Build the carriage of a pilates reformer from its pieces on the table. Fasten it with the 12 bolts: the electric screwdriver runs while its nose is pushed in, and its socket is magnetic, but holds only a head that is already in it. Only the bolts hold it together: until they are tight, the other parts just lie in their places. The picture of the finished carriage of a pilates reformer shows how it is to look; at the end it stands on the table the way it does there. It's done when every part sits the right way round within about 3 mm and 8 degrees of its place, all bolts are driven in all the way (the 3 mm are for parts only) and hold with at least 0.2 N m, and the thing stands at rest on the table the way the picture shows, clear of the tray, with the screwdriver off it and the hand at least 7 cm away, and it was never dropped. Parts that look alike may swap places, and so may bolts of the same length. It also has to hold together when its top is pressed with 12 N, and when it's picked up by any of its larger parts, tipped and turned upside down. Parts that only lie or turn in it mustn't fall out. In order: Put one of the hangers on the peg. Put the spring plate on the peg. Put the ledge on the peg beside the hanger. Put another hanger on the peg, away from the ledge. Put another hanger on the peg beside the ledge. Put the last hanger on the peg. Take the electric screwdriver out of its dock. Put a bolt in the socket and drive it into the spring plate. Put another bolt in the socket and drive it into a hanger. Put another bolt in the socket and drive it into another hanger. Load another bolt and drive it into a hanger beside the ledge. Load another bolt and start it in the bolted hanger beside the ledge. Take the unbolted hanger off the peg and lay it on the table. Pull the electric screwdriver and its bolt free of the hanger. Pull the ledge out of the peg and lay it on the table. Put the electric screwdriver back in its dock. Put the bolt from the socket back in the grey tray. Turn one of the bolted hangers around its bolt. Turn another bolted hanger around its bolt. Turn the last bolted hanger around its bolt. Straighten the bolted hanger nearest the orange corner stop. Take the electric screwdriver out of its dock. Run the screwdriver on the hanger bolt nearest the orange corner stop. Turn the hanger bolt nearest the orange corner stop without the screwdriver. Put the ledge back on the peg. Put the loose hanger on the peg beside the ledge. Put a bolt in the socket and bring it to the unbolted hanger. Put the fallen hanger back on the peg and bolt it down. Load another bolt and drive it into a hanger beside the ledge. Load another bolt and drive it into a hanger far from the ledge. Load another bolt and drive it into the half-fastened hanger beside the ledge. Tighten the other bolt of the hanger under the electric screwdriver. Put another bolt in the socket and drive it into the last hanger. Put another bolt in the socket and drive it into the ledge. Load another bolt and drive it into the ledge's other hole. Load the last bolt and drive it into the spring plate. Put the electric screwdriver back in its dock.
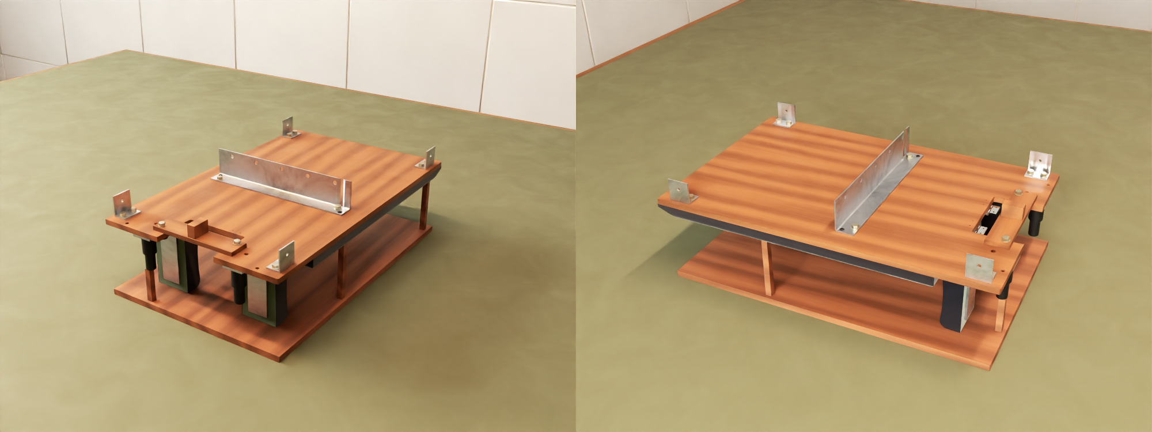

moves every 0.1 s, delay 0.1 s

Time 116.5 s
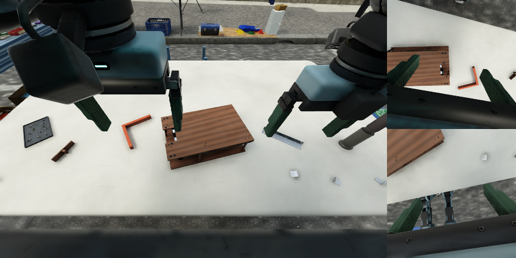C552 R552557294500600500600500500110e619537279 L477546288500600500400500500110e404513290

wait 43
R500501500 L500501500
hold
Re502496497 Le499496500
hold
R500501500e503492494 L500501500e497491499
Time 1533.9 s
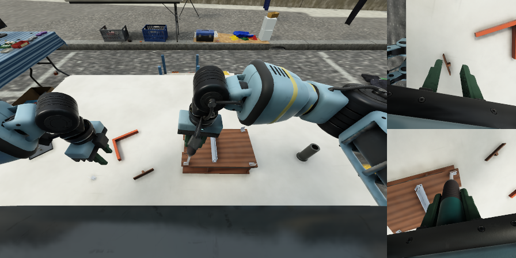C552 R499598309484599502401484500033e584553301 L425611304500600500500500600034e362555258

hold
hold
hold
hold
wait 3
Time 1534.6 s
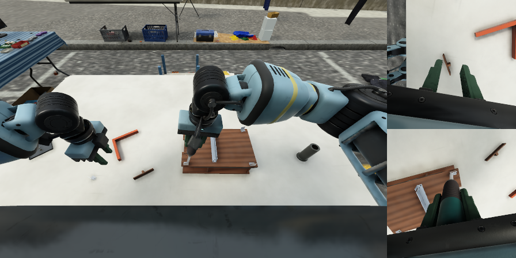C552 R499598309484599502401484500033e584553301 L425611304500600500500500600034e362555258

hold
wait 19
R498500500500500499500
R496500500500500497500
R495499500500500496500
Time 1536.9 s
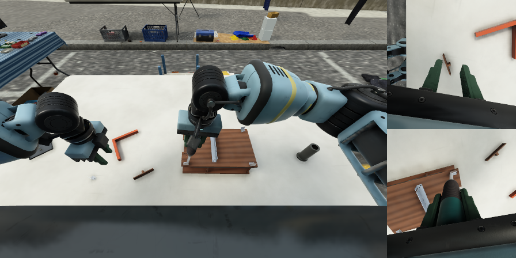C552 R498598309487599502401487500033e582553302 L425611304500600500500500600034e362555258

R495500500500500497500
R497500500
hold
hold
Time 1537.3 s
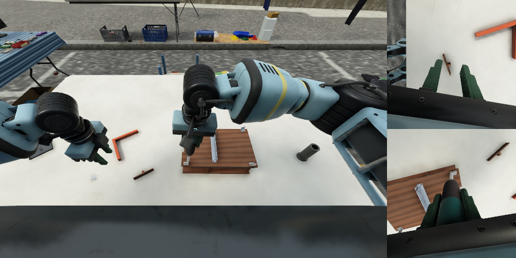C552 R498597309490599502401490500033e580552303 L425611304500600500500500600034e363555258

hold
hold
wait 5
R499500500500500500500
R497500500500500499500
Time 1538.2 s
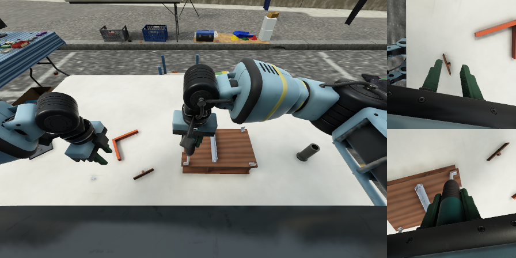C552 R497597309490600502400490500033e579552303 L425611304500600500500500600034e362555258

R495500500500500498500
R495500500500500497500
R495500500500500498500
R497500500500500499500
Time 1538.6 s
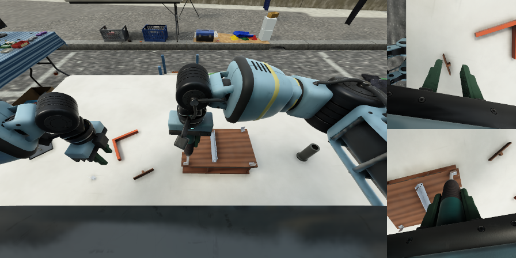C552 R496597309495600502400495500033e575550303 L425611304500600500500500600034e362555258

hold
hold
hold
hold
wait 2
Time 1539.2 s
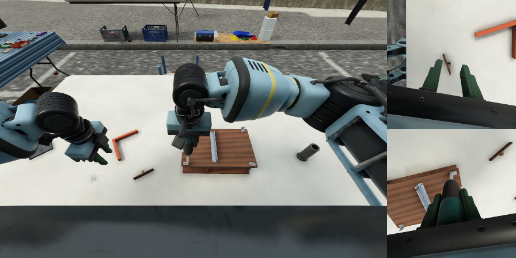C552 R496597309495600502400495500033e575550303 L425611304500600500500500600034e362555258

R499500500
R497500500500500499500
R495500500500500498500
R494500500500500497500
R495500500500500498500
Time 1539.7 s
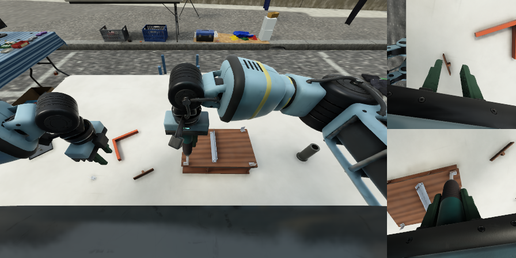C552 R494597309500600502400500500033e571549304 L425611304500600500500500600034e362555258

R497500500
hold
hold
hold
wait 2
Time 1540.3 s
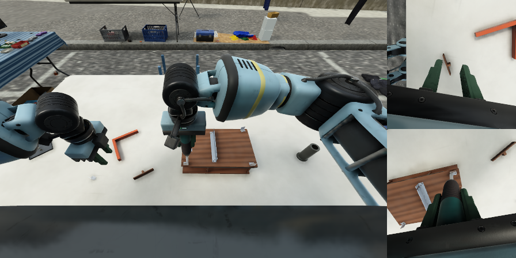C552 R494597309501600502400501500033e570549304 L425611304500600500500500600034e362555258

hold
R498500500500500501500
R496500500500500499500
R495500500500500498500
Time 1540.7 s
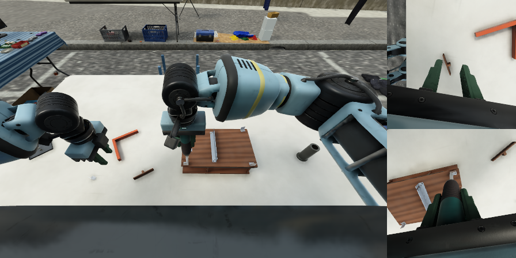C552 R493597309502600502400502500033e569549304 L425611304500600500500500600034e362555258

R494500500500500498500
R495500500500500498500
R496500500
hold
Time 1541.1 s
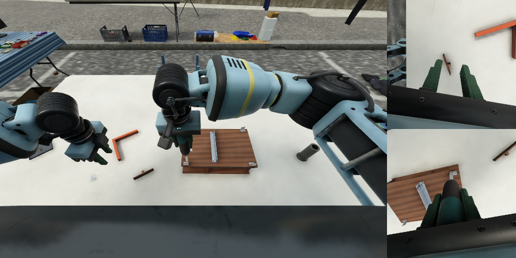C552 R492597309506600502400506500033e565548304 L425611304500600500500500600034e362555258

hold
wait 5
R497500500500500500500
R495501500500500498500
R493501500500500498500
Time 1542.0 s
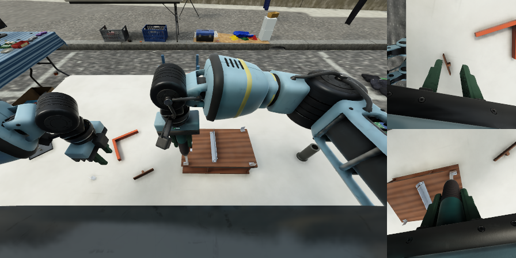C552 R491597309508600502400508500033e563547305 L425611304500600500500500600034e362555258

R494501500500500498500
hold
hold
R498501500
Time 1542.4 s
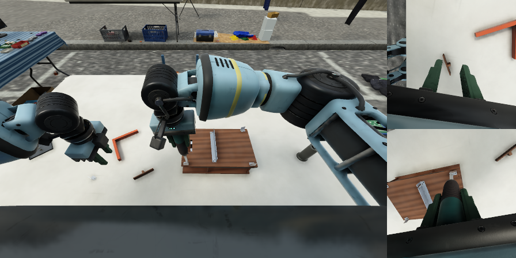C552 R490597309511599502401511500033e561547305 L425611304500600500500500600034e362555258

hold
hold
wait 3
R497501500500500500500
R495501500500500499500
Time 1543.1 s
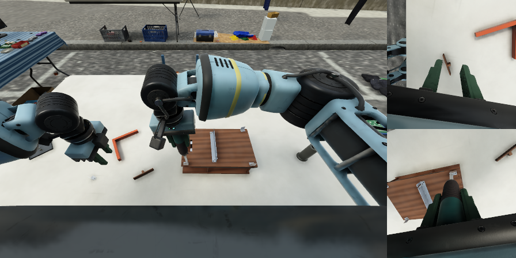C552 R489597309512599502401512500033e560547305 L425611304500600500500500600034e362555258

R494501500500500498500
R494501500500500498500e491493500
R495501500
hold
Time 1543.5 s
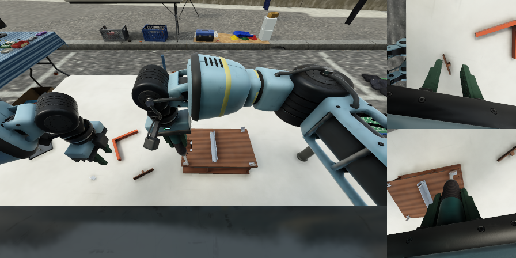C552 R488597309517599501401517500033e556544304 L425611304500600500500500600034e362555258

hold
hold
hold
hold
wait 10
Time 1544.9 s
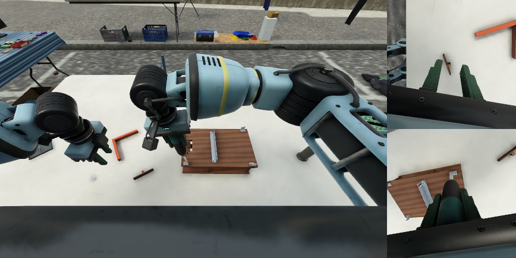C552 R487599308517599502401517500033e555546304 L424612303500600500499500600034e362557257

hold
hold
hold
hold
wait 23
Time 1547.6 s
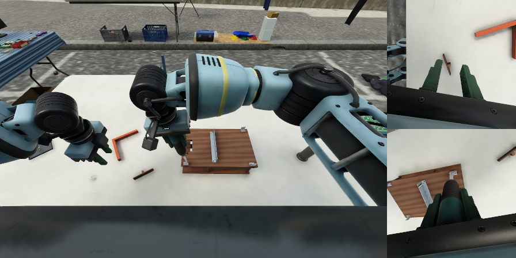C552 R487599308517598502402517500033e554546304 L424612303500600500499500600034e362557257

hold
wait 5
R501501500500500504500
R505500500500500506500
R508500500500500508500
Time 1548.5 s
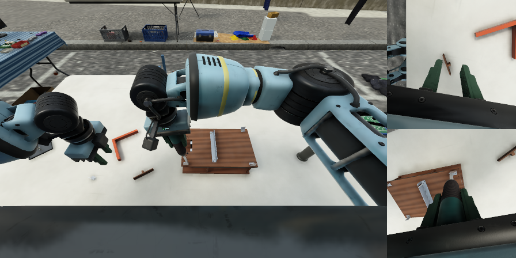C552 R488599308514599502401514499033e557546305 L424612303500600500499500600034e362557257

R508500500500500508500
R506500500500500507500
hold
R500501500
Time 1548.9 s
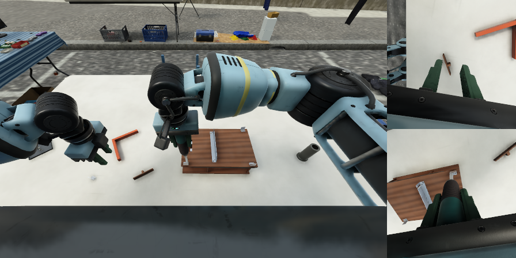C552 R491598308506600502400506500033e564548305 L424612303500600500499500600034e362557257

hold
hold
hold
hold
hold
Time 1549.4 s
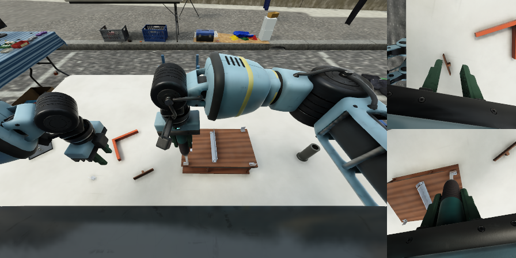C552 R491598308506600502400506499033e564547305 L424612303500600500499500600034e362557257

hold
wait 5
L501500500500499500467
L503502501500497499500
L507504501500493497500
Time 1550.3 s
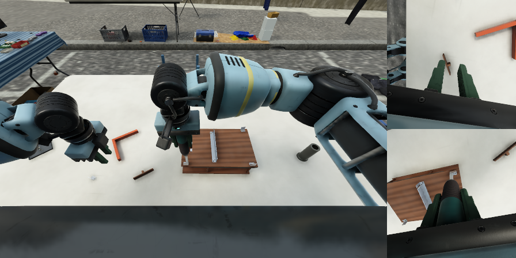C552 R491598308506600502400506499033e564547305 L425613303501600500496500600003e362557257

L512505502499486495500
L516506503498479493500
L520507504498473491500
L521508504497469490500
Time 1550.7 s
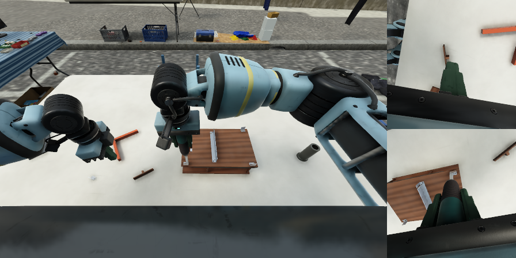C552 R492597308506600502400506500033e565546305 L433614305512599500464505593000e364558259

L521508503495466489500
L520507503493465488500
L520506503491465488500e501504499
L519506503490466488500
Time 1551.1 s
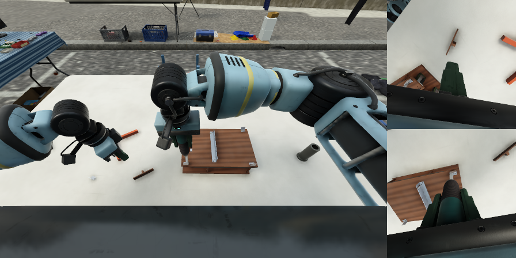C552 R491598308506600502400506499033e564547305 L440618306527596500428521566000e364563259

L518506503488467488500
L517506503487467488500
L517505503486467488500
L517505503484468488500
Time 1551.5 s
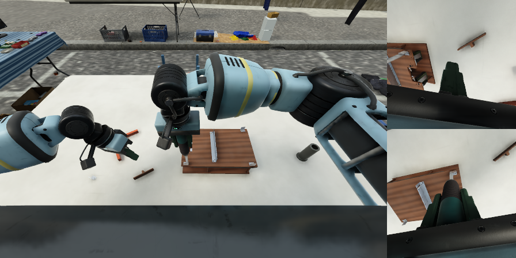C552 R492597309506600502400506500033e565546305 L448620308544590499412543520000e365565259

L517505503482469488500
L517505503481470488500
L517505503480471489500e501506500
L517504503479471489500
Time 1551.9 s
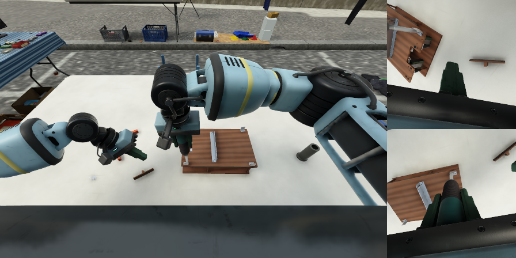C552 R492597309506600502400506500033e565546305 L457622309561579499427556461000e366568259

L517504503478472488500
L517505502477474488500
L518506503475475489500
L519505503474476489500
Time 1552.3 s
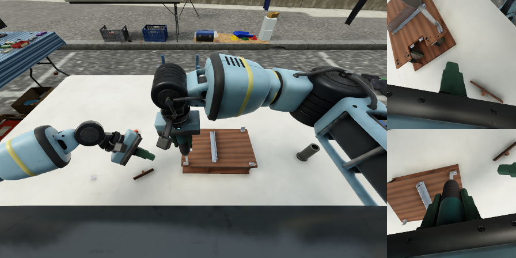C552 R492597309506600502400506500033e565546305 L463624310573569499455546423000e368573259

L520505503473477488500
L521506502473478488500
L523507502473480489500e510513506
L526508502476484491500
